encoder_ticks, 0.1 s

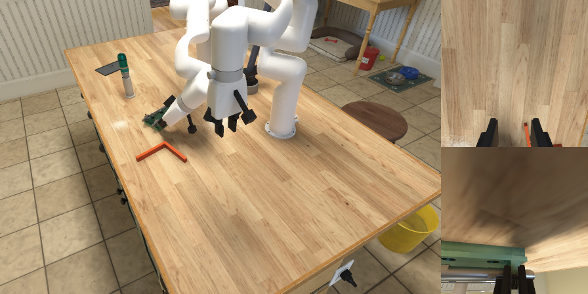R joints 59 52 3 75 -42 78 -48, 473 109 52, 42 -54 -73, 79 61 0, 6. L joints -33 -15 7 125 2 69 67, 423 501 269, 0 0 -100, 100 7 0, 34. Camera 769 1074 771, -38 -65 -66, -87 50 0
2720,2640,2078,2897,1566,2937,1498,6,1678,1878,2124,3476,2069,2835,2814,34

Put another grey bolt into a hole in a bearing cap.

2721,2640,2078,2898,1566,2935,1500,5,1678,1878,2124,3476,2069,2835,2814,34
